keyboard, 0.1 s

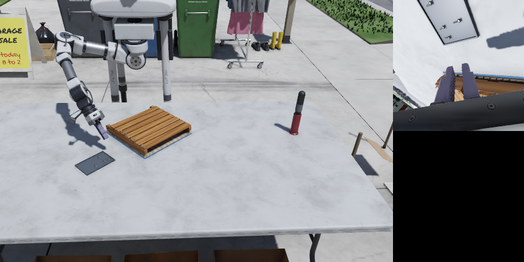R -398 885 1303, 50 81 -31, -45 55 71, 13. Base. Camera 1727, 1 54 84, 100 -2 0

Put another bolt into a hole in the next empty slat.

> a3 f2 s6 i4 e8 l2
